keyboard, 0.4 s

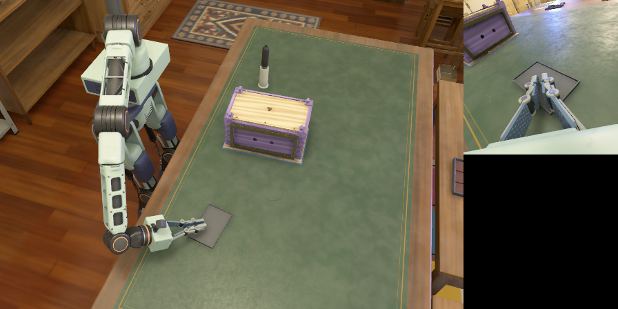R -116 1199 682, 83 39 41, 44 1 -90, 6. Base. Camera 2000, 0 77 64, 100 1 0

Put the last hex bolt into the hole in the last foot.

> d6 r70 w29 k4 q6 j9 x6
